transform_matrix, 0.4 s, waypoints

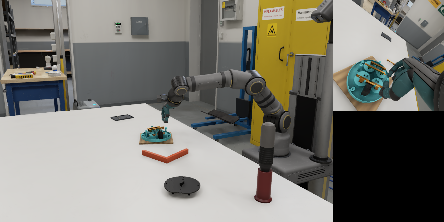R 566 -159 79, 17 -4 -98, -19 -98 0, 7, tips 15 24 90, 15 52 90, 5 37 61. Base. Camera 1077 1048 448, -39 -89 -23, -92 40 -1
matrix: 0.967 -0.188 0.173 0.566 -0.184 -0.982 -0.037 -0.159 0.176 0.004 -0.984 0.079; gripper: 0.007; thumb: 0.015 0.024 0.090; index: 0.015 0.052 0.090; middle: 0.005 0.037 0.061
base: 0.000 0.000 0.000

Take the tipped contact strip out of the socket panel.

matrix: 0.968 -0.195 0.159 0.568 -0.192 -0.981 -0.037 -0.155 0.163 0.005 -0.987 0.066; gripper: 0.008; thumb: 0.015 0.025 0.090; index: 0.015 0.054 0.092; middle: 0.005 0.037 0.062
